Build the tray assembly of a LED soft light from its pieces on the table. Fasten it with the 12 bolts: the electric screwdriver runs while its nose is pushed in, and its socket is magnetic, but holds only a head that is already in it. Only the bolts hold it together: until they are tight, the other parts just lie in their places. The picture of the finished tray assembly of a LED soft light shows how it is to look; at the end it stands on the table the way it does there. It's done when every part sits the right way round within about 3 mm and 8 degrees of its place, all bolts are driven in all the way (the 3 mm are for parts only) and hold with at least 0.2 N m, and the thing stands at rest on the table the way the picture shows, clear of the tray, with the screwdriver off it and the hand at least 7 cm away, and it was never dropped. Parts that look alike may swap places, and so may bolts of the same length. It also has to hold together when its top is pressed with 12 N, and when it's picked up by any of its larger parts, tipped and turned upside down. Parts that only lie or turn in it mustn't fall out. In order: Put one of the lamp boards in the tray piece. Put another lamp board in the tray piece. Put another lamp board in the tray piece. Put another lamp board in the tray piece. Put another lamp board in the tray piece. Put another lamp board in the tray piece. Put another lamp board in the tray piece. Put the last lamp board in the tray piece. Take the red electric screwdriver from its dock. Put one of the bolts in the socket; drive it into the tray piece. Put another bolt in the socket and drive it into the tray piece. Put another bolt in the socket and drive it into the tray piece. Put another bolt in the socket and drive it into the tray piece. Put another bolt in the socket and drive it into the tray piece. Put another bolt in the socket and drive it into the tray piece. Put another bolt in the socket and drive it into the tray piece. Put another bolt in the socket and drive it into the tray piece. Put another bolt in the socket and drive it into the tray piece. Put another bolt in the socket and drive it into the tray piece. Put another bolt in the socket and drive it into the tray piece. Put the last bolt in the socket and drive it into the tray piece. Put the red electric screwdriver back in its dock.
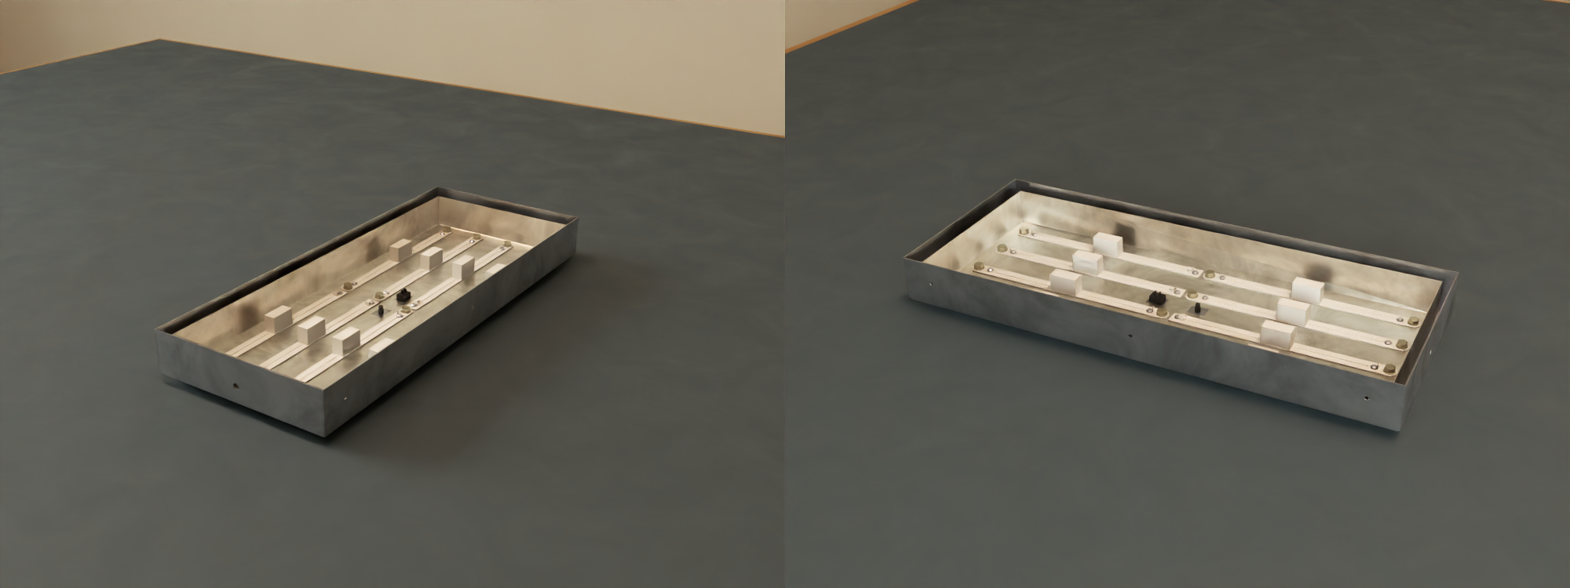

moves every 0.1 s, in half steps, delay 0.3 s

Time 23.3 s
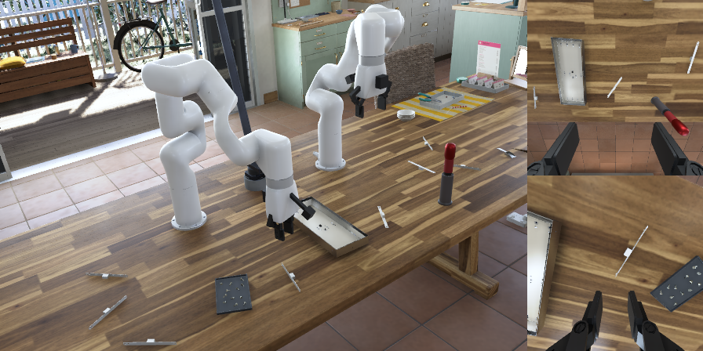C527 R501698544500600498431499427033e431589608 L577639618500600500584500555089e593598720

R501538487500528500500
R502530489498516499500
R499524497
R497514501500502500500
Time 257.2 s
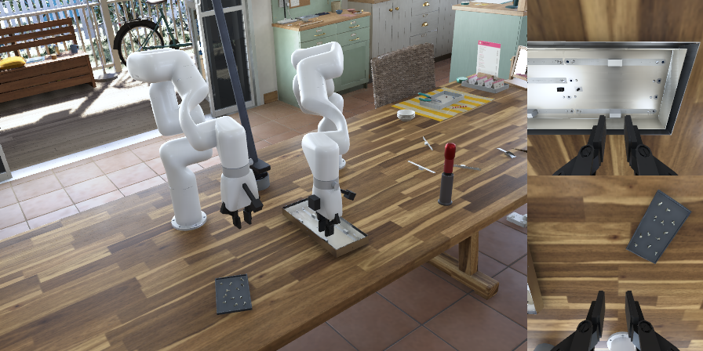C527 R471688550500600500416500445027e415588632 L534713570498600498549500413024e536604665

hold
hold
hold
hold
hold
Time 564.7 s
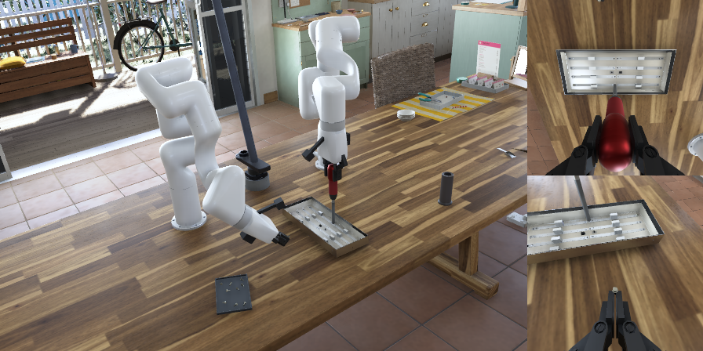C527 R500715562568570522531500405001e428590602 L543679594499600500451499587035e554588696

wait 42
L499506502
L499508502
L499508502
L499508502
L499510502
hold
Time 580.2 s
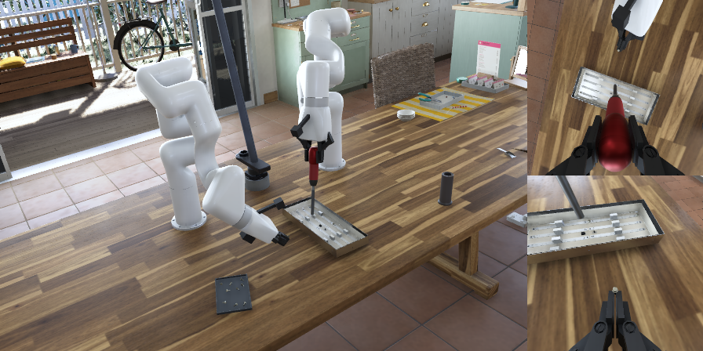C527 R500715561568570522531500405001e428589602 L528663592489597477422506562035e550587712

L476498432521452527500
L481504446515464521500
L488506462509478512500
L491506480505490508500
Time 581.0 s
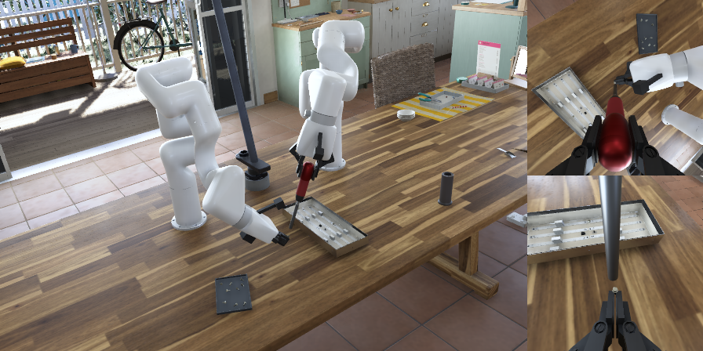C527 R500715561568570522531500405001e428590602 L521664569468594489405468503035e556592681

hold
hold
hold
hold
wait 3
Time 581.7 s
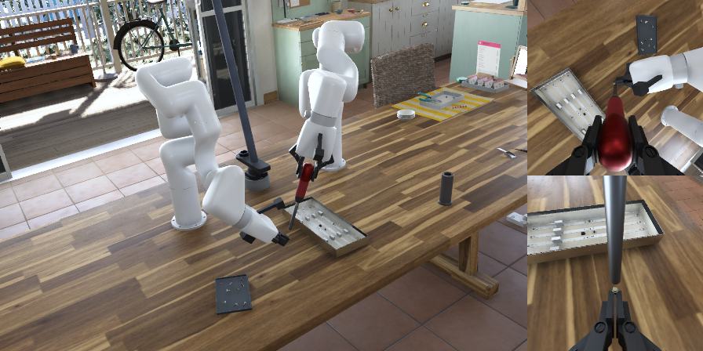C527 R500715561568570522531500405001e428590602 L520664568468594488405468503035e556592681

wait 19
R502492501
R504480500
R504476500
R503484502
R502490501
R502492501
R502494501
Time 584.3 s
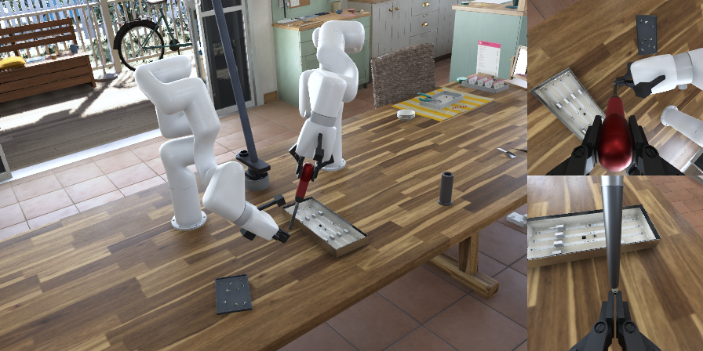C527 R500712562568570522531500405001e426589606 L520664568468594488405468503035e556592681

R502496501
hold
R501498498
R501498498
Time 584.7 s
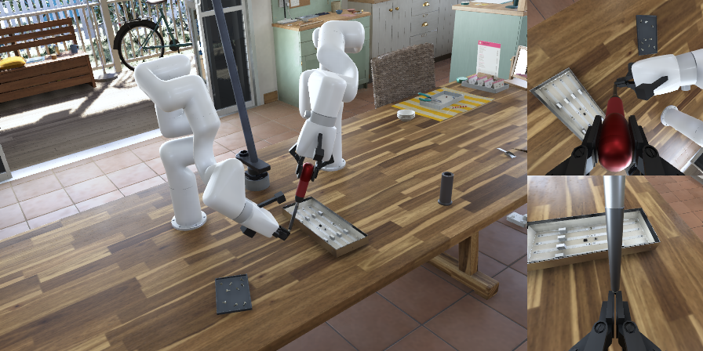C527 R501710562568570522531500405001e426588607 L520664568468594488405468503035e556592681

hold
hold
hold
hold
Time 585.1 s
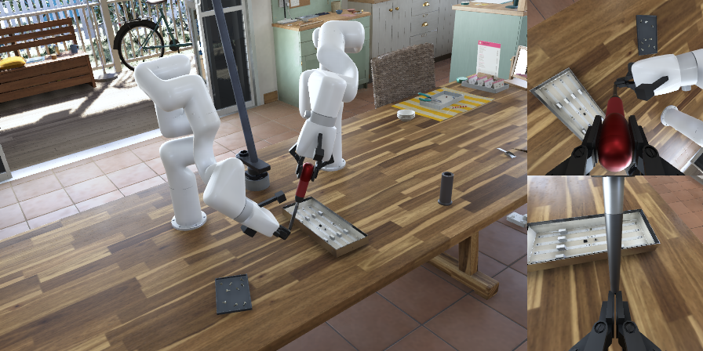C527 R501710562568570522531500405001e426588607 L520664568468594488405468503035e556592681

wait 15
L498498499503488502500
L498500499510474503500
L498500499517450506500
L500502500524426510500
L500502500528416512500
L499502502531412511500
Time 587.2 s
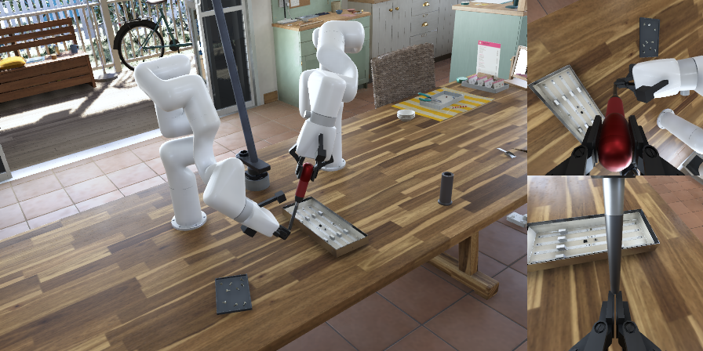C527 R501710562568570522531500405001e426588607 L520664568468594488407467488035e556593680

L499502502531412511500
L499502502531412511500
L501502503531412511500
L501500503531414511500
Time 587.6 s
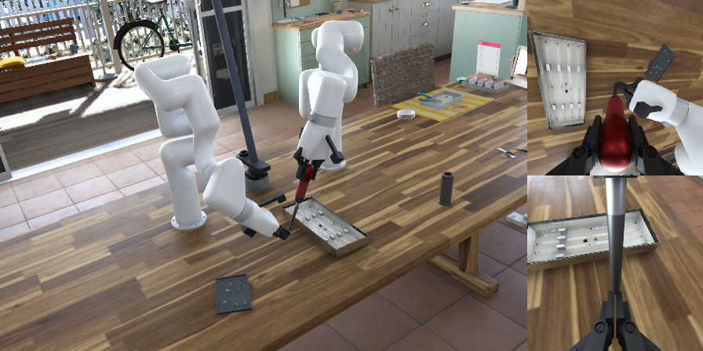C527 R501710562568570522531500405002e426588607 L520664568468594488437470429035e555592681

L499500502531412511500
L500502500529416510500
R500498500 L500502500519444507500
hold
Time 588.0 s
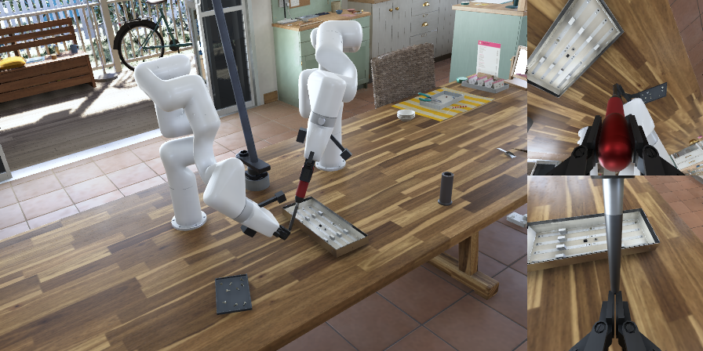C527 R501710562568570522531500405001e426588607 L520664569468594488497487401035e554592681

L500500500
hold
hold
hold
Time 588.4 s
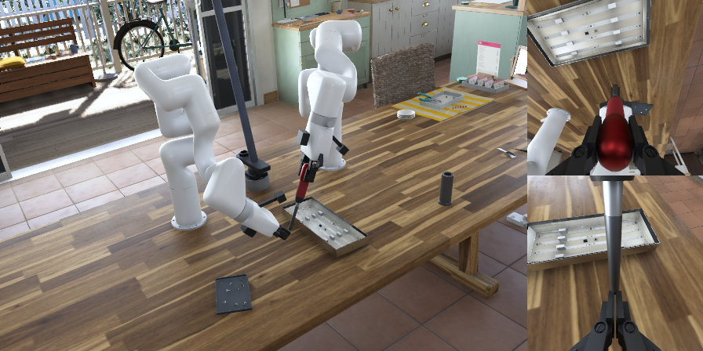C527 R501710562568570522531500405001e426588607 L520664569468594488530498405035e554592681

hold
hold
hold
R500498500501500498500
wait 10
L497500501498506499500
L496498500494518499500
L497498498486540496500
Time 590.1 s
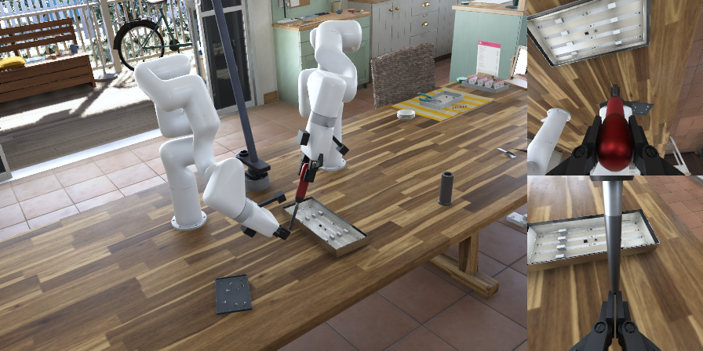C527 R501710562568570522531500405001e426588607 L520664569468594488530498405035e554592681

L497498498476568493500
L498498499473584491500
L499498497470588491500
L498498499470588491500
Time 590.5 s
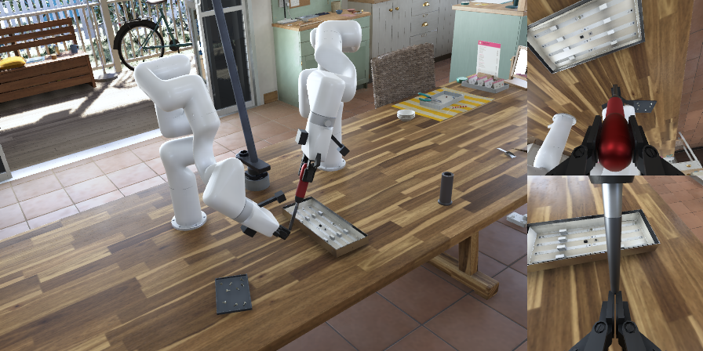C527 R501710562568570522531500405001e426588607 L520664569469594488508490401034e554592681

L498498499470588491500
L498498499469588489500
L498498499470588491500
L498500499470588491500
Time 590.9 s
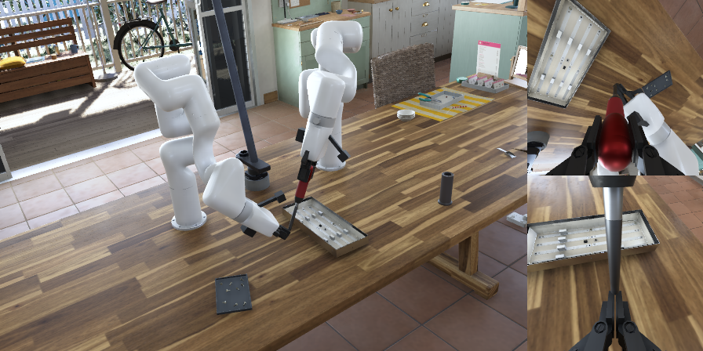C527 R501710562568570522531500405002e426588607 L520664568469594488445472421034e555593680

L498500499471588490500
L496500500477570491500
L500500500488534497500
hold
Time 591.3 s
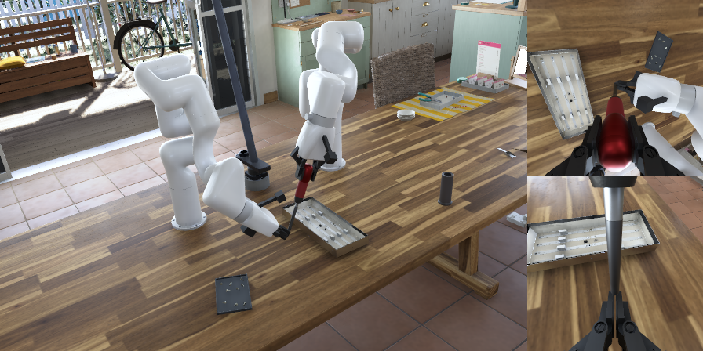C527 R501710562568570522531500405001e426588607 L520664568468594488408467479034e556593680

hold
hold
hold
hold
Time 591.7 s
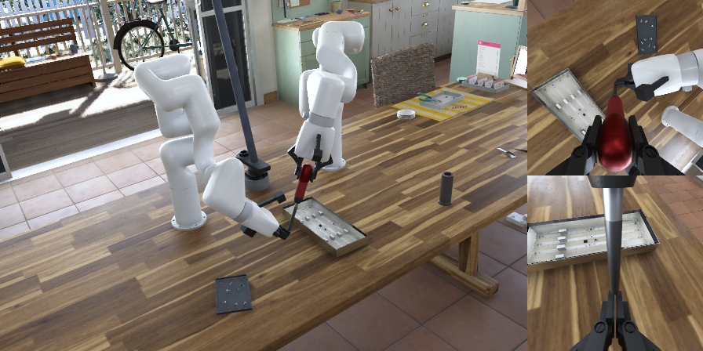C527 R501710562568570522531500405001e426588607 L519664568469594488405469503035e556593680

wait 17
R500500500500500500503
hold
hold
R496496500
R492492498
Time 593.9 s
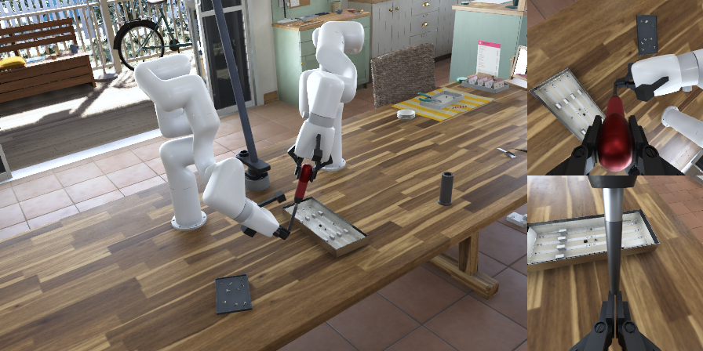C527 R501710562568570522531500405006e426588607 L519664568469594488405469503035e556593680

R486488492503504502500
R481486489510512506500
R477486484517522510500 L502496501
R478488482522528513500 L502490504500502500500
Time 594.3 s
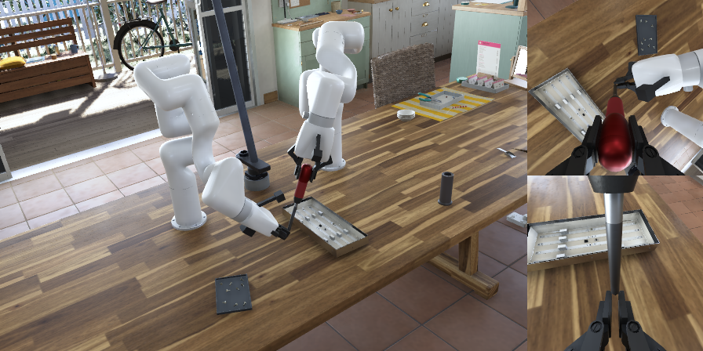C527 R500709561568570522531500405008e425588609 L519664568468594488405468503035e556593680

R480494479530536516500 L506486513499508497500
R483498474534542518500 L508484526499512495500
R485504475537546520500 L504486547496518491500
R487504471537548520500 L502490567497522486500
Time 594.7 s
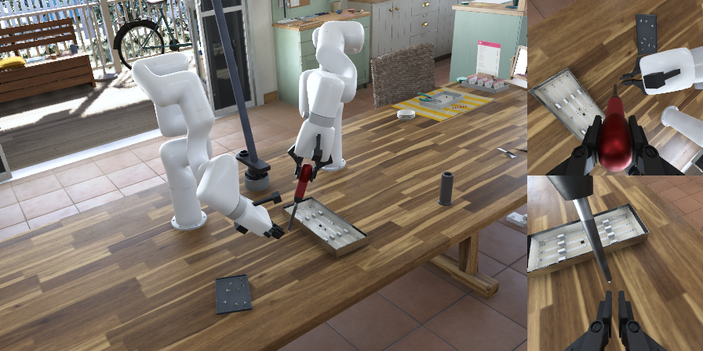C527 R495706558566573520513516402008e423587612 L520664569468594488405469504034e556592681

R487504471537548520500 L500494577498522485500
R487502467537550520500 L502496583499520483500
R489502468535548519500 L501500584501520482500
R488504469535550519500 L502502590502524480500
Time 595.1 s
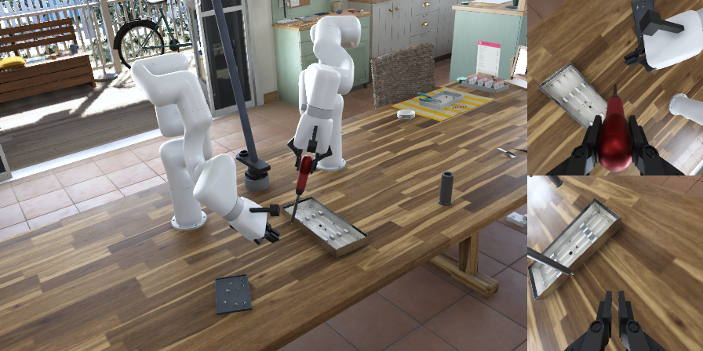C527 R492707552562576519475542413008e424588609 L521661580475596490404477518034e553588693

R489502468534550518500 L505500589501532482500
R488504469534550518500 L507500586500542484500
R489502468533554520500 L511504586502554485500
R488504474531552519500 L512506582504560486500
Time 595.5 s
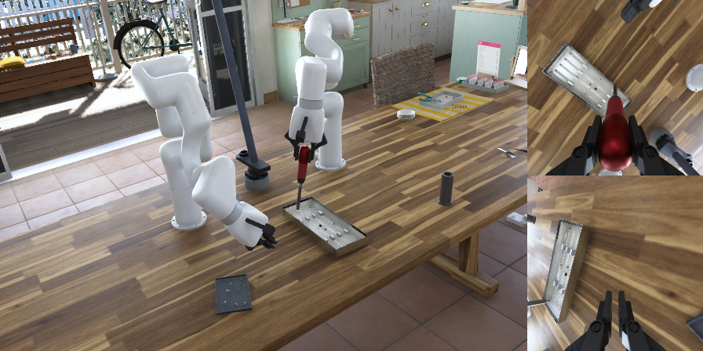C527 R489707545557580518440556442008e424588605 L521662599487599493407490535034e550587709

R487502476529552518500 L515512568504560489500
R488502474527554516500 L513520552504556493500
R487504476526556518500 L512532535502542497500
R483506478526556518500 L508540519501526498500
